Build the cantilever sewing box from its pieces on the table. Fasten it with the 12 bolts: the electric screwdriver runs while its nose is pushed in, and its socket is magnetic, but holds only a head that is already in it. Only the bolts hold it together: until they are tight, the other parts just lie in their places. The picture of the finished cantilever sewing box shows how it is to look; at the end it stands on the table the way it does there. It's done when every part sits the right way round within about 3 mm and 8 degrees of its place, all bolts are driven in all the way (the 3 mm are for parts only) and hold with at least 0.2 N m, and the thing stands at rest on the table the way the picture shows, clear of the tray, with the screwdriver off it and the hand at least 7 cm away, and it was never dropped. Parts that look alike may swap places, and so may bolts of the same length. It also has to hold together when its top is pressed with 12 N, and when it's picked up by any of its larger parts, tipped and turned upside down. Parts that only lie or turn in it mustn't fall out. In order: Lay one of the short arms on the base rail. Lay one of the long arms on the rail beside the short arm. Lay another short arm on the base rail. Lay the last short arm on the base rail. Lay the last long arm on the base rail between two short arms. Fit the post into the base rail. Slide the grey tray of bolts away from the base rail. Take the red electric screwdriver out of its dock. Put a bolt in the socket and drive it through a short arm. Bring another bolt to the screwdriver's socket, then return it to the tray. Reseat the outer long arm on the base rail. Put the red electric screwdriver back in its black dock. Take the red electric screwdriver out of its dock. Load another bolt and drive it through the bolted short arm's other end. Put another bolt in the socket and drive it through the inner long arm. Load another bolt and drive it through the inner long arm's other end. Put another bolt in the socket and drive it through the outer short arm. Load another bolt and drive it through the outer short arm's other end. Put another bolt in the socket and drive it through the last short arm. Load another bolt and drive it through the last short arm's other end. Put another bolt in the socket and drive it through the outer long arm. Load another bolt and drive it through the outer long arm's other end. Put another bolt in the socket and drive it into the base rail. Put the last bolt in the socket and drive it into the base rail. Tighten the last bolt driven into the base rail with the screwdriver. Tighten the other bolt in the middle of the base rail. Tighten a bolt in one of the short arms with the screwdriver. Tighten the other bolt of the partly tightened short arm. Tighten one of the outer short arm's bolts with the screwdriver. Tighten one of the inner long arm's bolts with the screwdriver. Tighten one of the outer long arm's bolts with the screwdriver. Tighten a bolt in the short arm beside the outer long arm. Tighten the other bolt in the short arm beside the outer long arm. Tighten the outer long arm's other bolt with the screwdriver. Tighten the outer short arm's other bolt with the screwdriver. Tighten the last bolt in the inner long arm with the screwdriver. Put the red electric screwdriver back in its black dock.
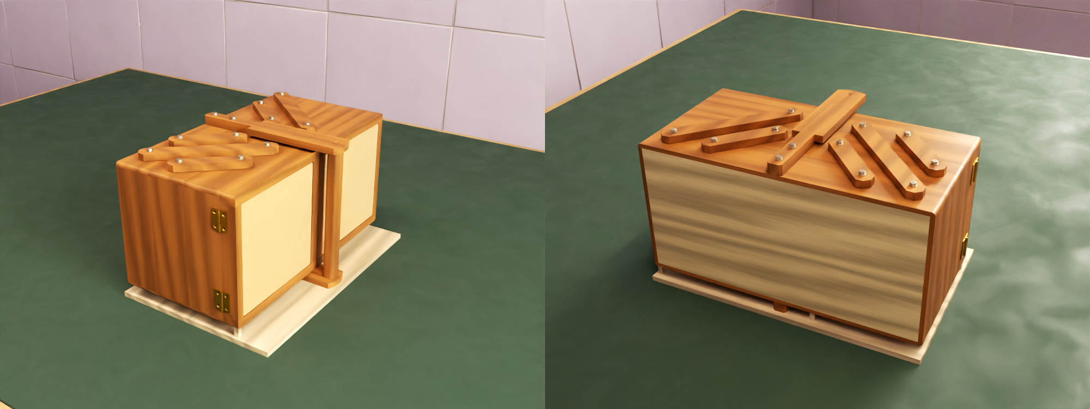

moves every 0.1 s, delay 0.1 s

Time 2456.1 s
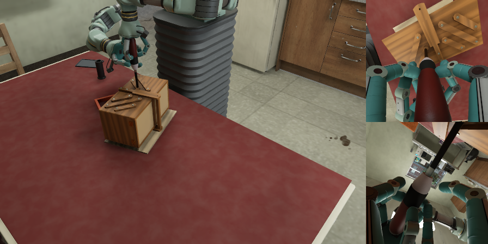C538 R451635528580511441560500580064t500449646i530518646m472518645e396632633 L449630524499600496471496404026t500523632i518490631m482491631e517575511

Rt500507501i505502501m493503501
Rt500508500m497501500
hold
hold
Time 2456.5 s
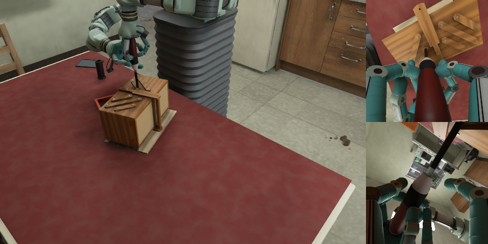C538 R450635528580511441560500580071t500455647i537521647m463522647e396632633 L449630524499600496471496404026t500523632i518490631m482491631e517575511

hold
Lm519508486
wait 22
Li483514487
hold
hold
hold
hold
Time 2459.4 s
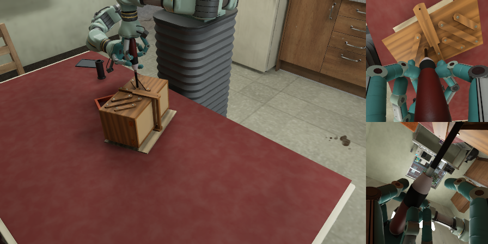C538 R450635528580511441560500580070t500457646i537521647m463521646e396632633 L449630525499600496471496405026t500523632i518490631m482491631e517575511

hold
hold
hold
hold
hold
hold
hold
hold
Li483513487
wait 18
R500498501 L501500501
R495495505 L501498501
R488492510 L500495501
R478486517 L500490501
R469481523 L500485501m519509486
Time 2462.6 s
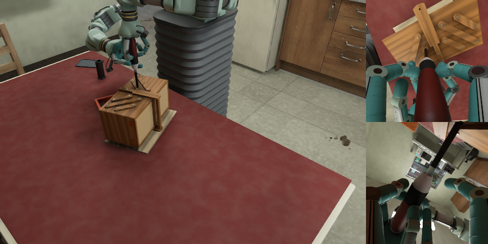C538 R449634529580511441560500580070t500457646i537521647m463521646e396631634 L449630524499600496471496405026t500523632i518490631m482491631e517575511

R464479530 L498481507
R463480535500499500500 L495478515500499501500t500485489
R466485540500498500500 L490484527500498501500
R468491543500497500500 L484490537500497501500
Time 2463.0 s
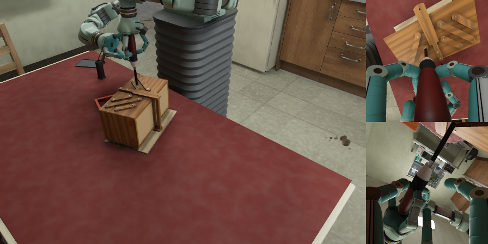C538 R438628537580511441560500580070t500457646i537521647m463521646e390627644 L448626526499600496471496404026t500523632i518491632m483490632e516572512

R474496541500497500500 L482495539500497501500
R479498536500497500500 L484498536500497501500
R486499525 L490498525
R493499515500498500500 L495497515500498501500
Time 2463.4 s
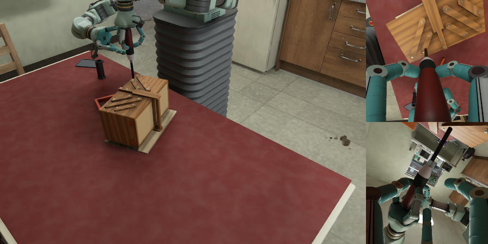C538 R431627548581511442558500582070t500457646i537521647m463521646e387626652 L443624536498600496474496404026t500523632i518491632m483490632e510572515

Li482512487
hold
Lm518510486
hold
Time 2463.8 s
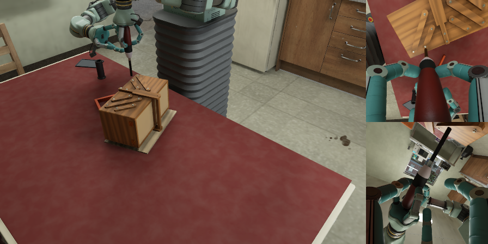C538 R429627552582511444556500583070t500457646i537521647m463521646e386626655 L441624539498600496475496403026t500523632i518491632m483490632e508572516

hold
L502498501
hold
R502498500
L502498500
hold
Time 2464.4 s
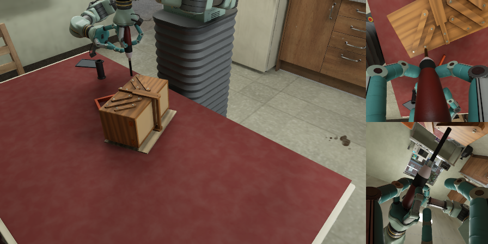C538 R429627552582511444556500583070t500457646i537521647m463521646e386626655 L442624539498600496475496403026t500523632i518491632m483490632e508572516

Li482511487
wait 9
Lm518511486
hold
hold
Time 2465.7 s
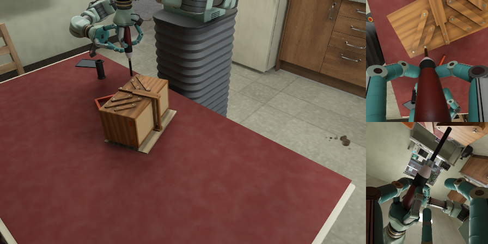C538 R429627552582511444556500583070t500457646i537521647m463521646e386626655 L442624539498600496475496403026t500523632i518491632m483491632e508572516

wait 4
L501499501500493500500
L502501500500481500500
L502504500500467500500
L502506499500456500500
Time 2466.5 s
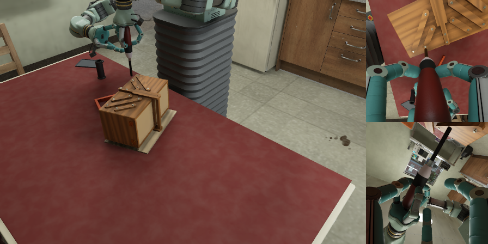C538 R429627552582511444556500583070t500457646i537521647m463521646e386625655 L441625539498600496480496402026t500523632i518491632m482491632e508572516

L502507499500453500500
L502507499499455500500
L502506500499467500500
L502504501500484500500
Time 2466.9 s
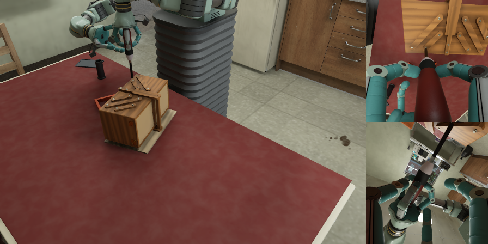C538 R429627552582511444556500583070t500457646i537521647m463521646e386626655 L442627539500600495525495403026t500523632i518491632m482491632e507576516

L502503501500507500500
L502501501500533500500
L503500501500552500500
L503500500500564500500i482510487
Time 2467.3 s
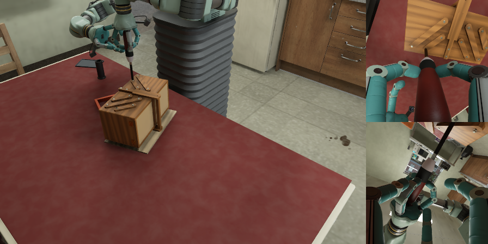C538 R429627552582511444556500583070t500457646i537521647m463521646e386626655 L442629539501600495530495405026t500523632i518491632m482491632e506577516

L503500500500569500500
L503500500500570500500e507495498
L503500500500567500500
L502499500500559500500
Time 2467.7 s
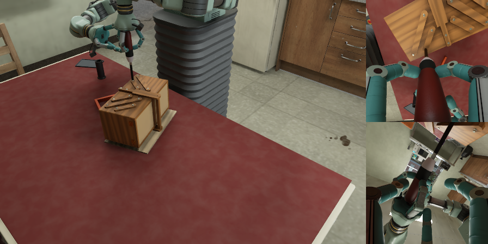C538 R429627552582511444556500583070t500457646i537521647m463522646e386626655 L442629539498600496464495407026t500522632i518490632m482491632e509574515

L502498501500534500500
Rm503493500 L501498502500498501500
L501498501499466501500m518511486
Rm501499500 L500498502500447501500
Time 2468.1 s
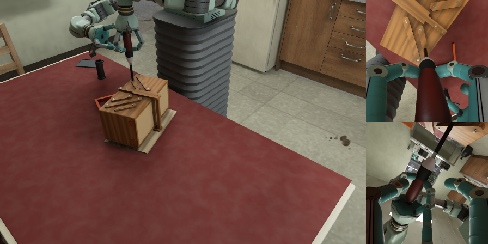C538 R429627552582511444556500583070t500457646i537521647m462522647e386626655 L442629539496600497427496431026t500523632i518490632m482491632e510573515

L500498502500449500500
Rm496505501 L499498502500463500500
Rm492509503
Rm489510504 L500499501
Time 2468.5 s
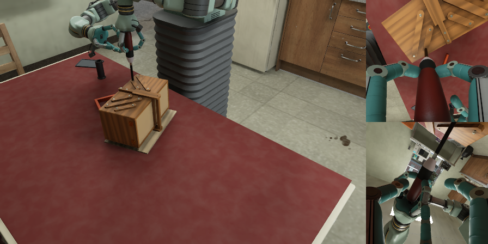C538 R428627552582510444557500582063t500457646i537521647m471515644e386626655 L442629539497600496467495406026t500523632i518491632m483491632e509575514

Rm496503501
Rm500499500
hold
hold
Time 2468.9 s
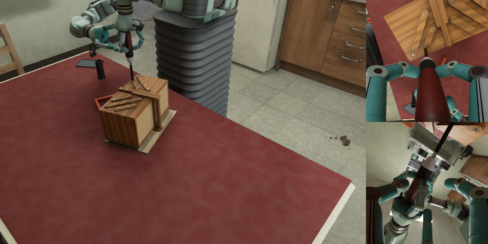C538 R429627552582511444556500583071t500457646i537521647m462523647e386626655 L442629539498600495475495403026t500523632i518490632m482491632e508575515

hold
hold
hold
hold
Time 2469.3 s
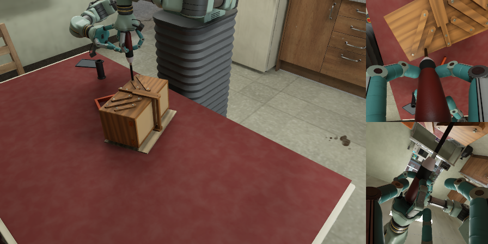C538 R429627552582511444556500583070t500457646i537521647m462522647e386626655 L442629539498600495475495403026t500523632i518490632m482491632e508575515

hold
hold
hold
Li483510488
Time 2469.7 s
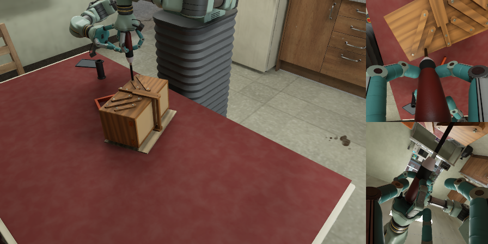C538 R429627552582511444556500583070t500457646i537521647m462522647e386626655 L442629539498600495475495403026t500523632i518490632m482491632e508575515

hold
hold
hold
hold
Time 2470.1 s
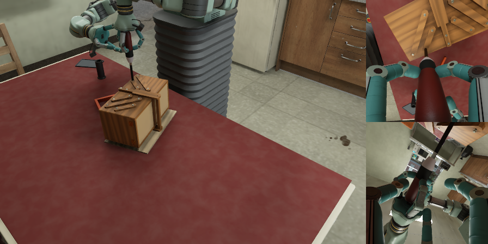C538 R429627552582511444556500583070t500457646i537521647m462522647e386626655 L442629539498600495475495403026t500523632i518490632m482491632e508575515

hold
hold
hold
hold
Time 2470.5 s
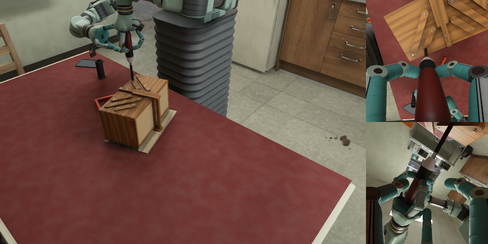C538 R429627552582511444556500583070t500457646i537521647m462522647e386626655 L442629539498600496475495403026t500523632i518490632m482491632e508575515

hold
hold
hold
R506501498 L501499501
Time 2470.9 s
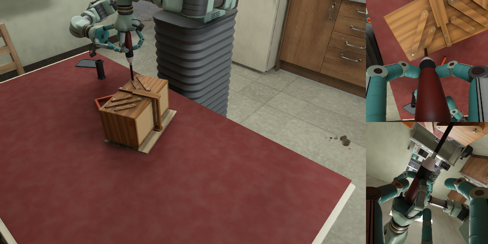C538 R429627552582511444556500583070t500457646i537521647m462522647e386626655 L442629539498600496475495403026t500523632i518490632m482491632e508575515

R511504495
R519507490499500500500 L501501501
R525510486 L501503501
R530512482 L501504500
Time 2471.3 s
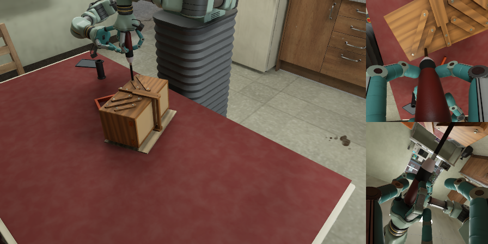C538 R431629550582510444556500583070t500457646i537521647m462522647e387627653 L442629539498600495475495403026t500523632i518490632m482491632e508575515

R531514481t500502501i497499500m503499500 L501505500
R529513481500501500500t500505500i493496499m507496499
R524511484t500515497i481489495m519489495
R517507489t500501500i500500499m501499500 L501503501
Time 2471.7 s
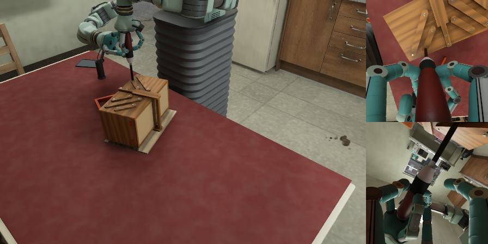C538 R439632545582510444556500583066t500459647i535520647m464521647e390630648 L442630539498600495475495403026t500523632i518490632m482491632e508575515

Ri505503501
Rt500494501
Rt500501500i499499501m502499500
Rt500505500i496498500
